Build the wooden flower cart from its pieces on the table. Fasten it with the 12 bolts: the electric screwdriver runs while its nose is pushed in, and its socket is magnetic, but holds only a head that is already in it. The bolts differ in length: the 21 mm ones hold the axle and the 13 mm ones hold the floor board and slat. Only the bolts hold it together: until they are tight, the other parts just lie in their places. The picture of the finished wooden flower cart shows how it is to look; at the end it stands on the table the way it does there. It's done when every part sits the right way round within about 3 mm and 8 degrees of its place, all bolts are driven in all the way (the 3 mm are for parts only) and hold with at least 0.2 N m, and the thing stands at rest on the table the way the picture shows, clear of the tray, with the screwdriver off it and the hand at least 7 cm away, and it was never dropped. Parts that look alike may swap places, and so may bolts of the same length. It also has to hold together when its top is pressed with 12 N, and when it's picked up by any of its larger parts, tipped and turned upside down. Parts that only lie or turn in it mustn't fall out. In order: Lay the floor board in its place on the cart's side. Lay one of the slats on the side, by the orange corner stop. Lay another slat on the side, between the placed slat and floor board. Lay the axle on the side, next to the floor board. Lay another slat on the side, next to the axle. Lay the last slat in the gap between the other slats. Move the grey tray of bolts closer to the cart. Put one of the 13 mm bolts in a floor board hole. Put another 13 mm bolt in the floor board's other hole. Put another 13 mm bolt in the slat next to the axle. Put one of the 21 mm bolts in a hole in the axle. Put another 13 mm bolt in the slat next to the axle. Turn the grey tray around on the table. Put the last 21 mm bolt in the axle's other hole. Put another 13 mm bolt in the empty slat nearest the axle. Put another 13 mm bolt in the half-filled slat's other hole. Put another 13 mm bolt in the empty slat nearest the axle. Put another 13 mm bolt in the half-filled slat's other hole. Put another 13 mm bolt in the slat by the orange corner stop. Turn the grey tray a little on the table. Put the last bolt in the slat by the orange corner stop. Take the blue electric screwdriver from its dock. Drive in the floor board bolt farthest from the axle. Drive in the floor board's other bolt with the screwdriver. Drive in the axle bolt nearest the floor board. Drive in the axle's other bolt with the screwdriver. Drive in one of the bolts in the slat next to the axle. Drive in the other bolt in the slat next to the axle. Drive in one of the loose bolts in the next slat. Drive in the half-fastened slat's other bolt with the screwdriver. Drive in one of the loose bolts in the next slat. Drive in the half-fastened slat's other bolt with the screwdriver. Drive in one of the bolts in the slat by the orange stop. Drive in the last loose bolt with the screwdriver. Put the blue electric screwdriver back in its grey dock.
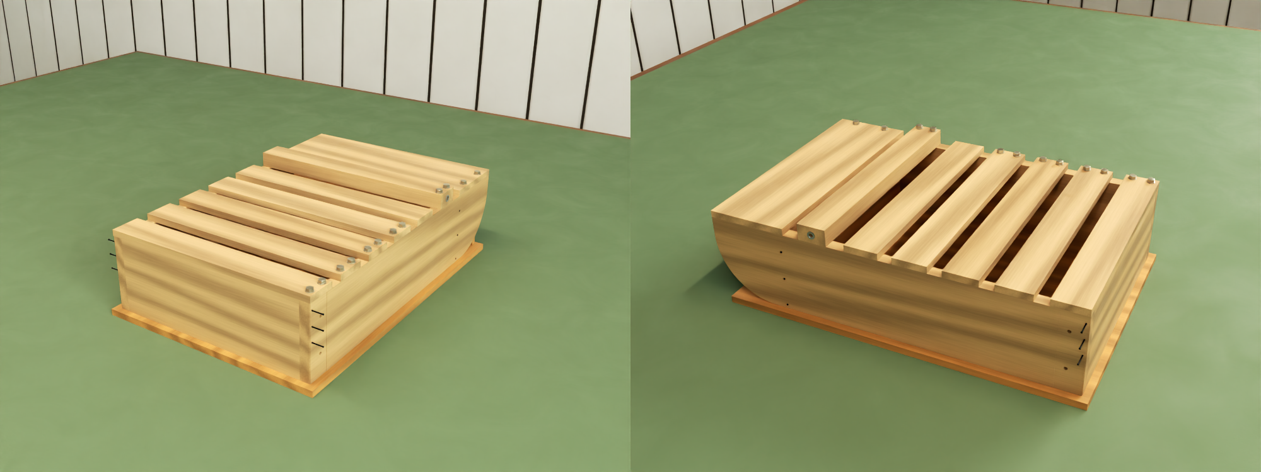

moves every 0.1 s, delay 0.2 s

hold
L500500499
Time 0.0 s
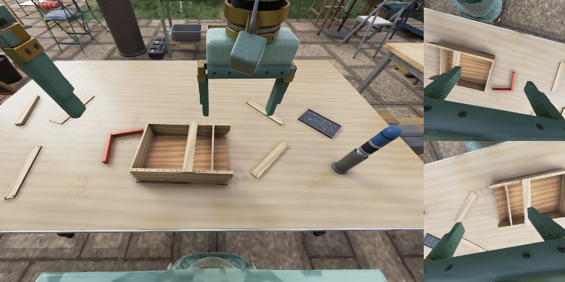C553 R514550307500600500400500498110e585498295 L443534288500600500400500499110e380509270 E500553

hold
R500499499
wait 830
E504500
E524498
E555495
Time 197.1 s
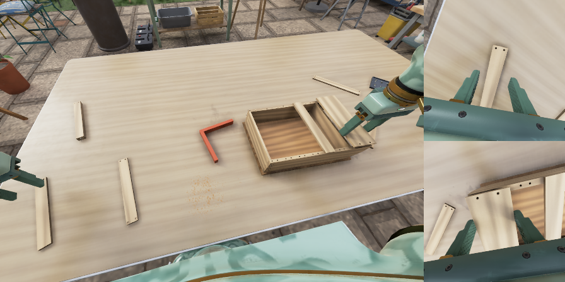C557 R603593319500600500402500482067e634537254 L375604278500600500583500555051e361539208 E488557

R501504499
R501503499
R500502499
R500502499
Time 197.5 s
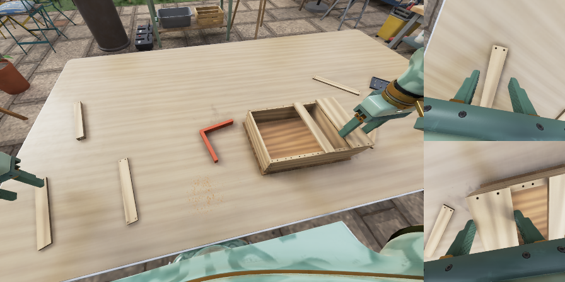C557 R603594319499600500402500482067e635537253 L375604278500600500583500555051e361539208 E488557

R500503499
hold
hold
hold
hold
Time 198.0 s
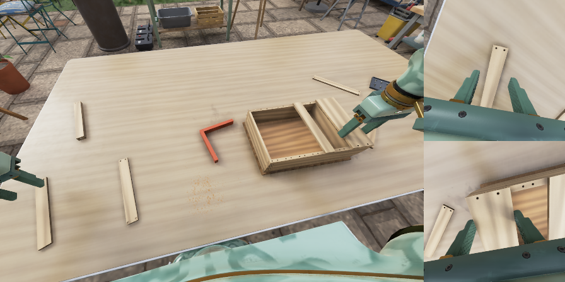C557 R603595319499600501402500483067e635538253 L375604279500600500583500555051e361539208 E488557

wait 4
R501502499500499500514
R501502499500499500505
hold
hold
hold
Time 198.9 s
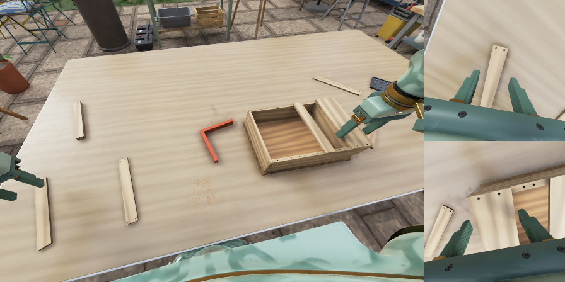C557 R603595319499600501402499482071e635538253 L375604278500600500583500555051e361539208 E488557

hold
R500499500
R500497500 L500500499
R500494500
R501491500
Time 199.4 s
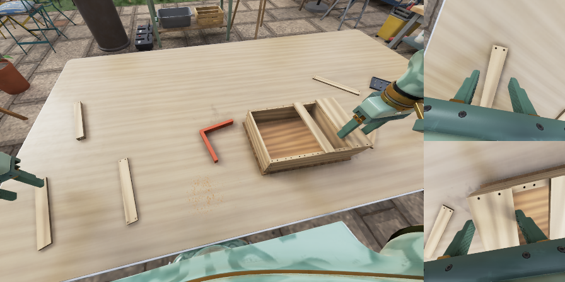C557 R603595319499600501402499482072e635538253 L375604278500600500583500555051e361539208 E488557

R501489499500500500508
R500488500
R499489500500500500508
R499492500
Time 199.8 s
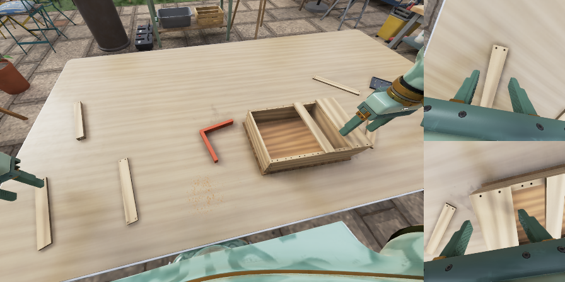C557 R603590319499600501402499482080e635537253 L375604278500600500583500555051e361539208 E488557

R500495500
R500497500
hold
hold
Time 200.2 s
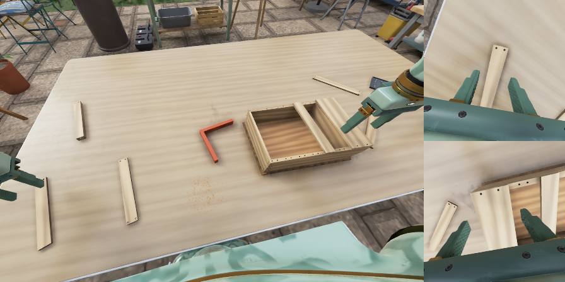C557 R603588319499600501402499482088e635537253 L375604278500600500583500555051e361539208 E488557

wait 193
R500497499
R500494499
R500492502500498500500
R500490504500495499500
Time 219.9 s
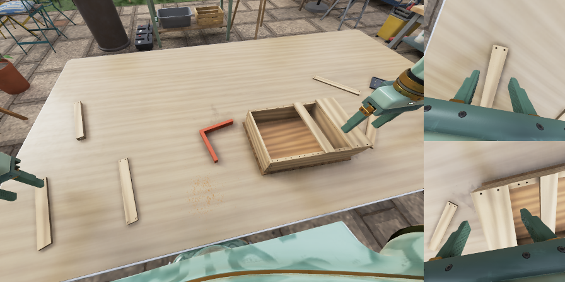C557 R603587319499600501402499482088e635537253 L375604278500600500583500555051e361539208 E488557

R502490509500489497500
R503491513500483496500
R504494517500478495500
R505498520499473493480
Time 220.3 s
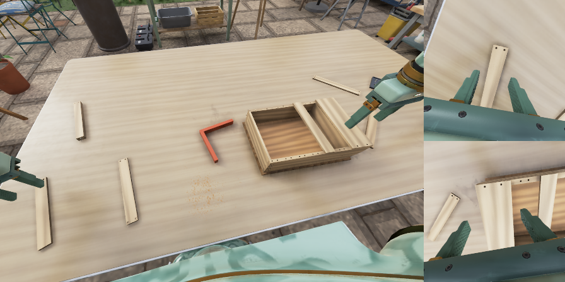C557 R604583322503600501406503467088e634536257 L375604278500600500583500555051e361539208 E488557

R505500522499471492500
R503500523498471492460
R503500522498470493461
R503501522497470493462
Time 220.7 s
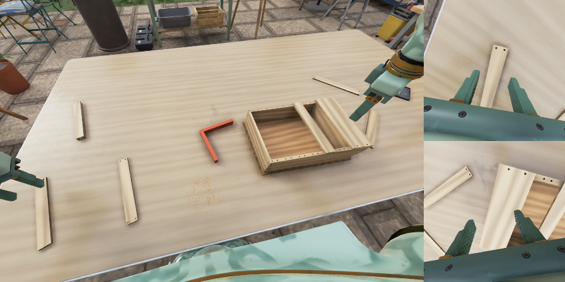C557 R605583332512599502428510431038e631535267 L375604278500600500583500555051e361539208 E488557

R503502522496471492500
R503502523496471492500
R504502524495471492500e490494520
R503501523494471492500
